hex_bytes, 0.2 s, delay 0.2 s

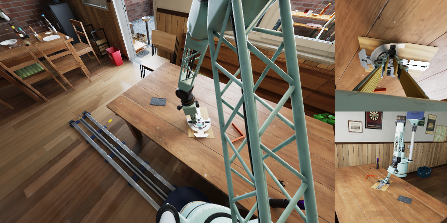R 217 762 486, 35 94 -1, 3 0 100, 17. Base. Head 34 53. Camera 1576, 0 80 60, 100 0 0

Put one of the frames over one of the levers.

805802802800800800FFF800800800800800
